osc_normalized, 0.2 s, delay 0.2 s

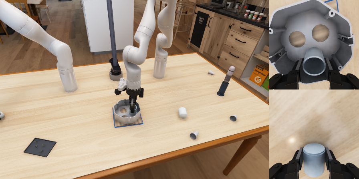R 265 -708 796, 1 0 -100, -58 -81 0, 42. L 412 16 825, 0 -1 -100, -94 35 -1, 43. Camera 1028 -170 1438, -76 24 -61, 28 96 2

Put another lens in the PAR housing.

[0.000, 0.000, 0.000, 0.000, 0.000, 0.000, 0.29, 0.000, 0.000, 0.000, 0.003, 0.000, 0.001, -0.24]
